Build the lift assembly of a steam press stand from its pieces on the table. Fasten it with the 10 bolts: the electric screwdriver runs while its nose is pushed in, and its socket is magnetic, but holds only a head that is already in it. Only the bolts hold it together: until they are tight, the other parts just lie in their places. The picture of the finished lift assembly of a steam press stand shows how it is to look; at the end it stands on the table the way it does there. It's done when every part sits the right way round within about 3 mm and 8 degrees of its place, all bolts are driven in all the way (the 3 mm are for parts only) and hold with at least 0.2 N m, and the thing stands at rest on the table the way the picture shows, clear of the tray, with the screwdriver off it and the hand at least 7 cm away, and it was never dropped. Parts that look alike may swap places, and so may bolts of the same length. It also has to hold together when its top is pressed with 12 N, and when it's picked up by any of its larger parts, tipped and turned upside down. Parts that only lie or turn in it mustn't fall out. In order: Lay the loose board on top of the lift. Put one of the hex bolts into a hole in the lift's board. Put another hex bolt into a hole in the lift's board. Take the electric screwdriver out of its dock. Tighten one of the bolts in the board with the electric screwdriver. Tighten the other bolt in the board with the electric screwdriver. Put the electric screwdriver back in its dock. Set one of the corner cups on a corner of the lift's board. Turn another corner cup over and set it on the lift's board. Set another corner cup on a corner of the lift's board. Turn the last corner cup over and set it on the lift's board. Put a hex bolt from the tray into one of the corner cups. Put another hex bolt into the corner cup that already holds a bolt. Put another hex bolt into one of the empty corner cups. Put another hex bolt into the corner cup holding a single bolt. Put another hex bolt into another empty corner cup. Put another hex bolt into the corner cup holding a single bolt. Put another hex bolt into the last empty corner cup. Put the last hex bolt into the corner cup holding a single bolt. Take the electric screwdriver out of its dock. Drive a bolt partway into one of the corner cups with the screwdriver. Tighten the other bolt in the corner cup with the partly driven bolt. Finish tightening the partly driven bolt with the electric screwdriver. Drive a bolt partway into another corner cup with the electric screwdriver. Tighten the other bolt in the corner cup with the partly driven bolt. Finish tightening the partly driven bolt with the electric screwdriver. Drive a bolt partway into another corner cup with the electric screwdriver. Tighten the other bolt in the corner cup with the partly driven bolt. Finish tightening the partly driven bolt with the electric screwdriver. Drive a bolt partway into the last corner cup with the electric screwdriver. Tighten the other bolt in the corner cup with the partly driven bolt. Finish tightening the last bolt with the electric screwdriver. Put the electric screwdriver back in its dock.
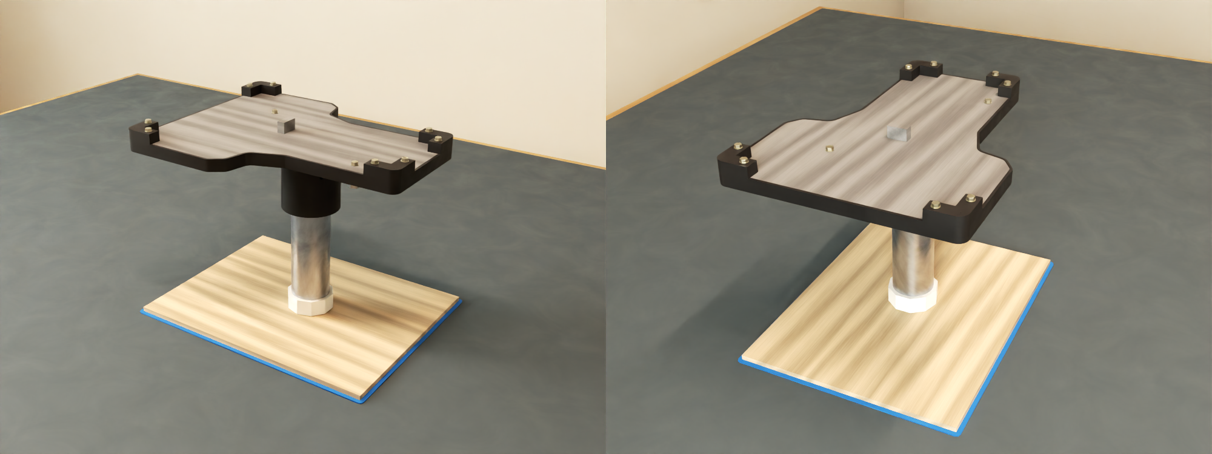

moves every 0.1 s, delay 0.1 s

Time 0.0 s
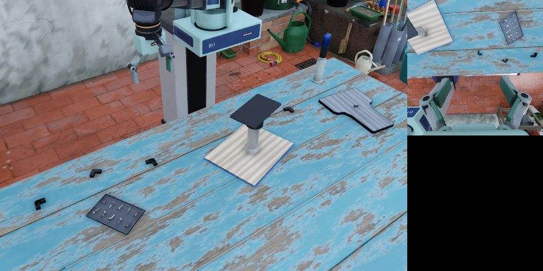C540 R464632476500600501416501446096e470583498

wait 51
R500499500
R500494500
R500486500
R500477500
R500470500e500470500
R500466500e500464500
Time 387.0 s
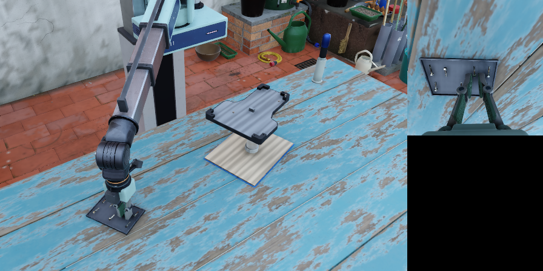C540 R440715420498600498592501461012e445654446

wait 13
R500501501
hold
R501501502
hold
R500501502
hold
R500501501
hold
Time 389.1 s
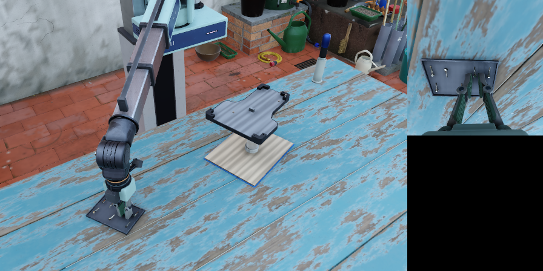C540 R440715421498600498592501461012e445654446

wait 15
R500501500500500500494
R500501500500500500494
R500501500500500500494
hold
hold
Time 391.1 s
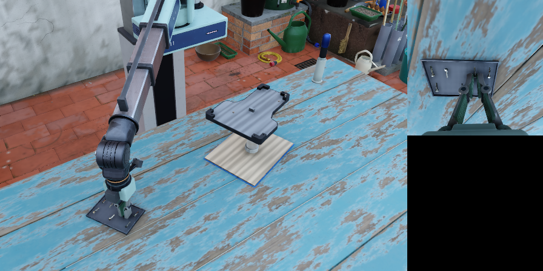C540 R440715421498600498592501461006e445654446

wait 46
R500499500
R499495497
R497488493
R494483487
R491481481
R492485481
R494491486
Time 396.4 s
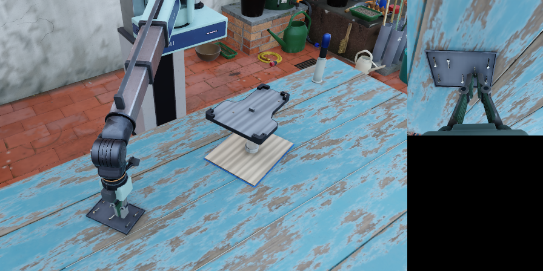C540 R438710417498600498592501461006e443649442

R498495493
R499498497
hold
hold
hold
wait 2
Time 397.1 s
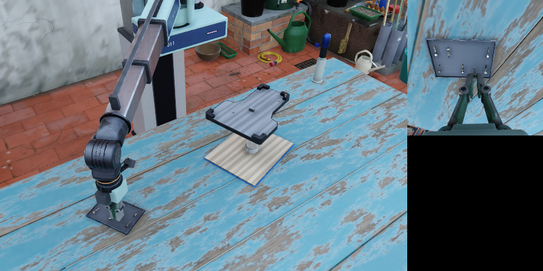C540 R437707413498600498592501461006e441647439

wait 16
R502499500
R504498502500500501500
R510495505500501503500
R517490511500502505500
R526484518500503508500
R533479525500503511500
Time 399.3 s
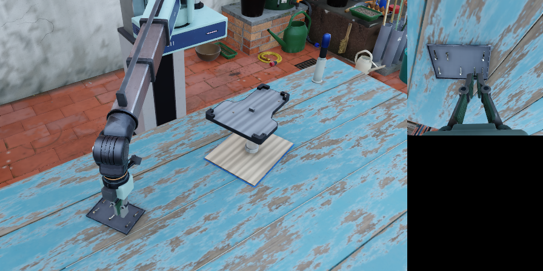C540 R441705415494600498591505459006e446645440

R538474531499503513500
R541470534498504514500
R544470536497504514500
R545472535496504514500
R545472533495504514500
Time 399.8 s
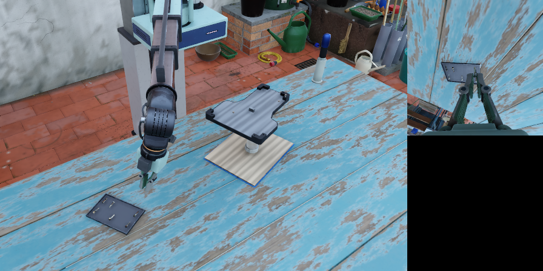C540 R460692430473596496586522454006e471636455

R544469533494504514500
R544467534493503514500
R545467536491502513500
R544467535490502513500
R543467534489502512500
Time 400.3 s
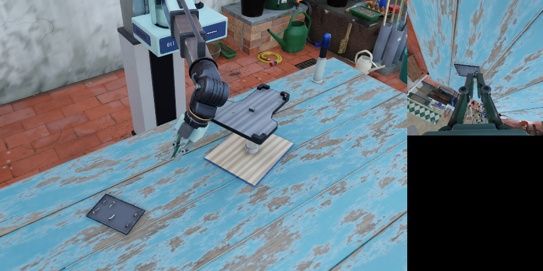C540 R480678446453587487577534446006e499628475

R541470533488502512500
R542472533487501511500
R543475533487501511500
R544478533487500510500
R547484534486499510500
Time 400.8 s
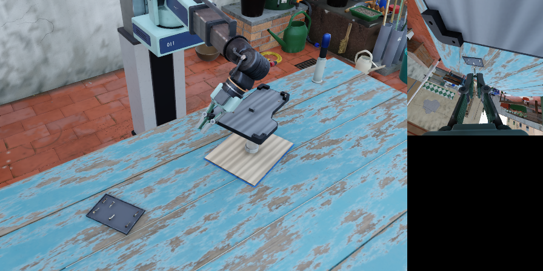C540 R500664461437573472569536437006e523622497

R550488537486498510500
R550491539486497509500
R550492540485496509500
R548492541484495508500
R549492541484495507500
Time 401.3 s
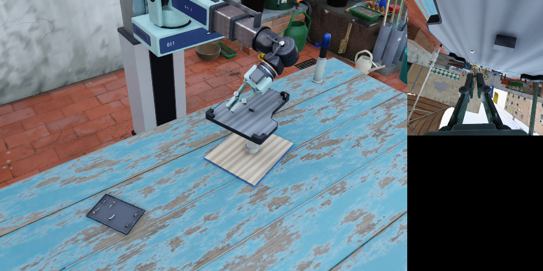C540 R523659479429554454567531433006e545626521

R549494540483494506500
R549496538482494506500
R550497537482493505500
R551496536481492504500
R550496535481492502500
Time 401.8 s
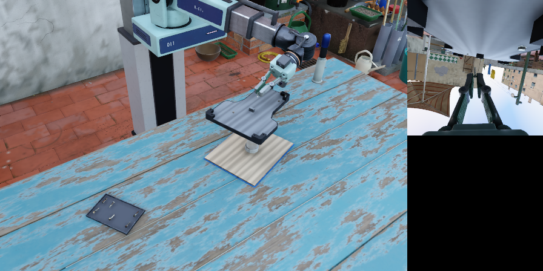C540 R546656497431531435571518433006e564634546

R547497532481492502500
R541500528484492501500
R534503524487493500500
R522508517491496499500
R513511510494498500500
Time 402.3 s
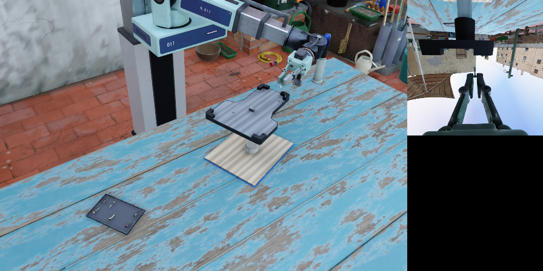C540 R566656511439511421579503439006e577644565

R506512504497499500500
R503509502
R500506501
R499504500501500500500
R500502500
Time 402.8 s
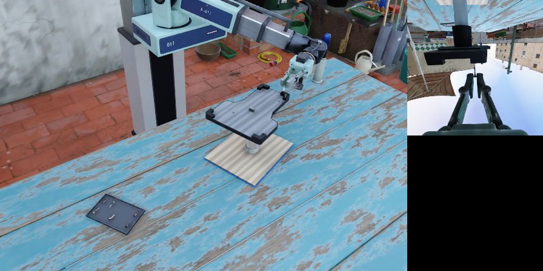C540 R568660512440508420580500440006e580650568

hold
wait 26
R500501500
R500503500
R499505500
R500504500
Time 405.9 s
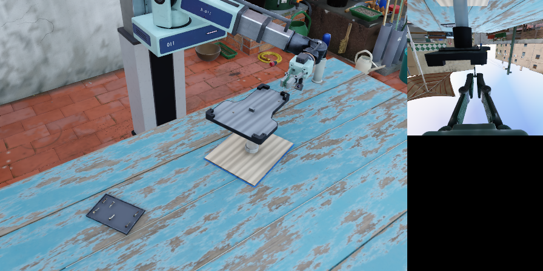C540 R568661512440508420580501440006e580650568

R500503500
R500502500
R500502500
R500502500
R500502500
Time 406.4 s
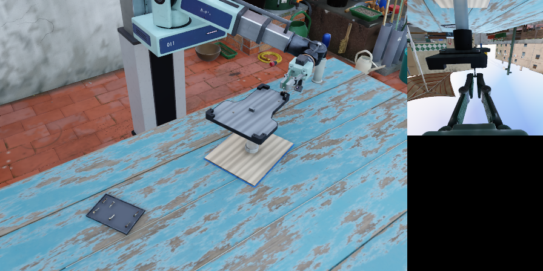C540 R568662512440508420580501440006e580651568

hold
R500501500
hold
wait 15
R501501500
hold
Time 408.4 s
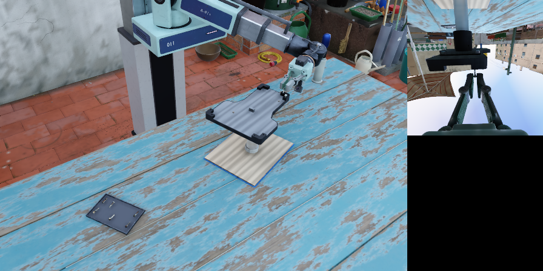C540 R568663512440508420580501440006e580652568

R501502500
R500502501
R500503501
R500503500
R500503500
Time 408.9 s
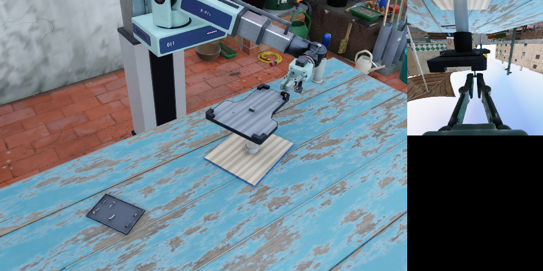C540 R568664513440508420580500440006e580653568

R499503500
hold
R500501500
hold
hold
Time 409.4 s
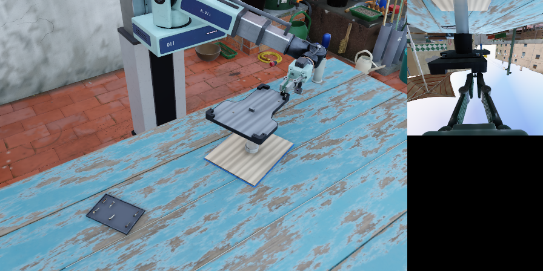C540 R568665513440508420580500440006e580654568

hold
hold
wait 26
R500500500500500500506
hold
hold
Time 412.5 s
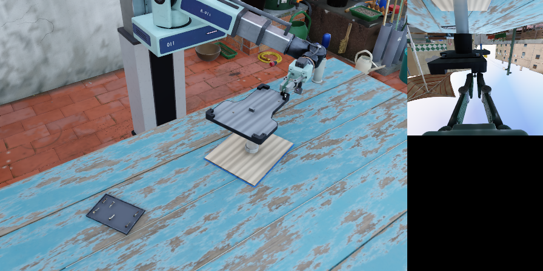C540 R568665513440508420580501440013e580654568

hold
hold
hold
hold
R501500501
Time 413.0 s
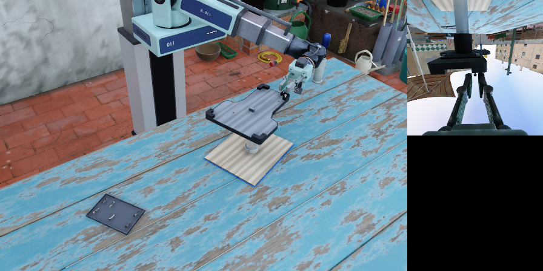C540 R568665513440508420580501440012e580654568

R501498502
R502494503
R502491504
R499487502502501500500
R494483499504502500500
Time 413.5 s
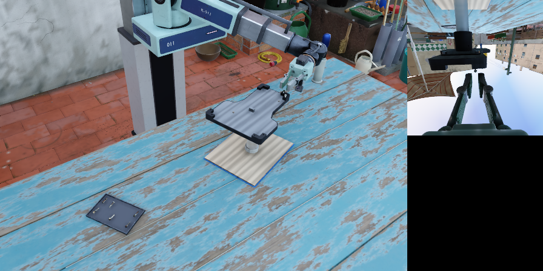C540 R569662514440508420580501440012e581652569

R483482491507503499500
R472485483510505499500
R461489473514506498500
R452493467516507497500
R447495464517507496500
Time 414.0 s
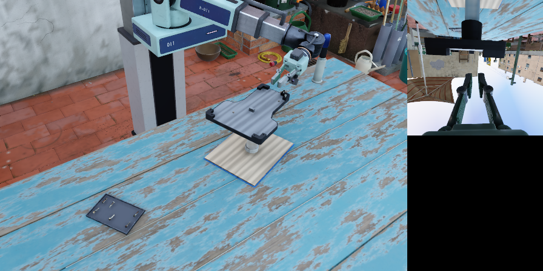C540 R558656507435522427576509435012e575641562

R446495464516507495500
R447496465516506494500
R447496466515506494500
R447497465514505493500
R447497464514505492500
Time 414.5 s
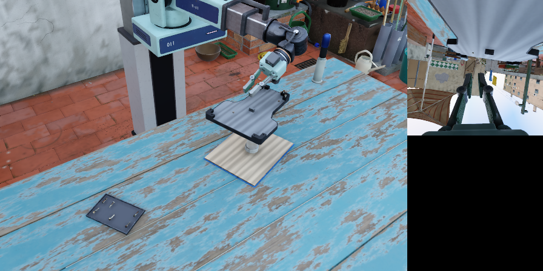C540 R533654490431544443570520431012e556628542

R447496464513504492500
R448496465512504491500
R449497466511503491500
R449500466511503491500
R450509465511501492500
